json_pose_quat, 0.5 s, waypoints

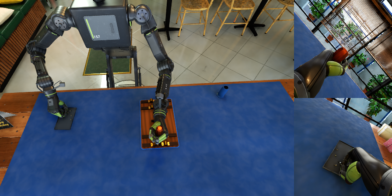R 423 -291 -2, 1 25 -97, 100 -5 0, 0, tips 17 39 106, 19 52 108, 6 43 70, -10 41 62, -21 39 57. L 688 223 202, 68 -73 5, -72 -68 -12, 0, tips 35 -64 102, 20 -37 68, 5 -36 68, -9 -32 64, -22 -30 62. Base. Camera 860 225 824, -53 0 -85, 4 100 -2
{"right": {"position": [0.423, -0.291, -0.002], "rotation": [0.086, -0.718, -0.685, -0.091], "gripper": 0.000, "thumb": [0.017, 0.039, 0.106], "index": [0.019, 0.052, 0.108], "middle": [0.006, 0.043, 0.070], "ring": [-0.010, 0.041, 0.062], "little": [-0.021, 0.039, 0.057]}, "left": {"position": [0.688, 0.223, 0.202], "rotation": [0.249, 0.616, -0.312, 0.679], "gripper": 0.000, "thumb": [0.035, -0.064, 0.102], "index": [0.020, -0.037, 0.068], "middle": [0.005, -0.036, 0.068], "ring": [-0.009, -0.032, 0.064], "little": [-0.022, -0.030, 0.062]}, "base": [0.000, 0.000, 0.000]}

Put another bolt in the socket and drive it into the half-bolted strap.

{"right": {"position": [0.424, -0.292, 0.000], "rotation": [0.086, -0.718, -0.685, -0.089], "thumb": [0.018, 0.040, 0.105], "index": [0.019, 0.051, 0.107], "middle": [0.006, 0.043, 0.071]}, "left": {"position": [0.688, 0.223, 0.203], "rotation": [0.248, 0.618, -0.313, 0.677], "thumb": [0.035, -0.066, 0.102], "index": [0.021, -0.047, 0.058], "middle": [0.005, -0.046, 0.058], "ring": [-0.010, -0.044, 0.054], "little": [-0.022, -0.041, 0.046]}}
